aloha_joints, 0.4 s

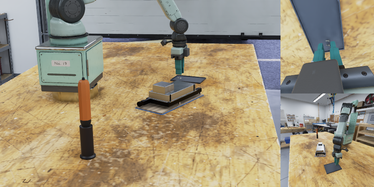R joints -44 61 -8 90 18 28 40, 421 303 41, 2 4 -100, -28 -96 -5, 17. Camera 637 -1728 570, -19 94 -30, 98 19 -2
[-0.760, 1.062, -0.147, 1.571, 0.318, 0.495, 0.695, 0.18]

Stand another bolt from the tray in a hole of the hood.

[-0.795, 1.113, -0.192, 1.516, 0.332, 0.545, 0.777, 0.18]
